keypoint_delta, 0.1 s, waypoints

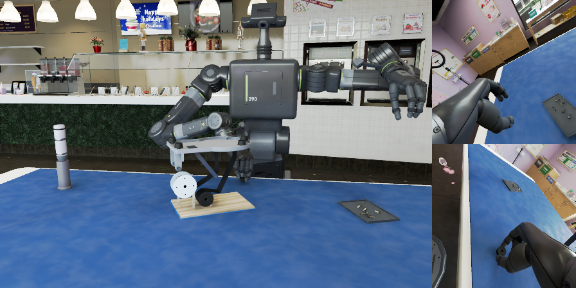R 95 360 1188, 1 100 1, 67 0 -75, 9, tips 15 30 124, 15 63 126, 7 45 64, -10 42 58, -21 41 52. L 539 111 977, 1 97 -24, -18 23 95, 41, tips 15 -19 125, 24 -75 126, 6 -75 125, -10 -40 66, -21 -39 60. Base. Camera 381, 0 20 98, 100 1 0

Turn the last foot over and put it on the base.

R492473501534500479521495492t501509498i502492498m500500500r500500500l501499501 L490504487464494537462512525t500501500i500500500m500500500l500500500 B500500500
